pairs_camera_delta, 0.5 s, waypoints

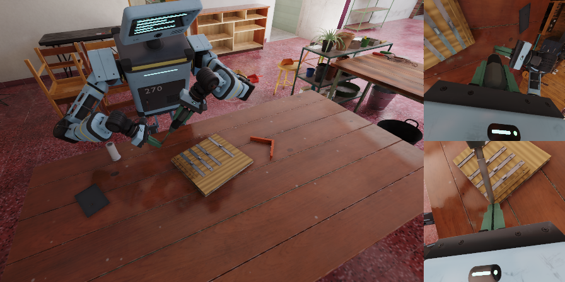R -252 17 950, 69 47 55, 16 65 -75, 2. L -138 -97 870, -58 67 46, -80 -36 -49, 34. Base. Camera 766, -3 -75 -66

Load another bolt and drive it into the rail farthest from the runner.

R: position x=+4 y=-5 z=-3 rotation rx=+0.0 ry=+0.4 rz=-0.6 grip=-2 | L: position x=-2 y=+1 z=+1 rotation rx=+0.1 ry=-0.5 rz=+0.5 grip=-34 | base forward=+0 left=+0 turn_left=+0.0
